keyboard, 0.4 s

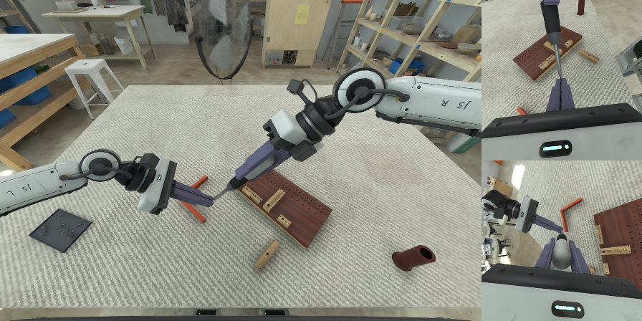R 16 324 249, -64 77 -5, 72 62 33, 34. L -94 441 241, 73 69 5, 7 0 -100, 2. Base. Head 0 48. Camera 552, 0 74 67, 100 0 0

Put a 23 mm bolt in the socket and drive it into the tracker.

R> a5 f6 x34 L> x2
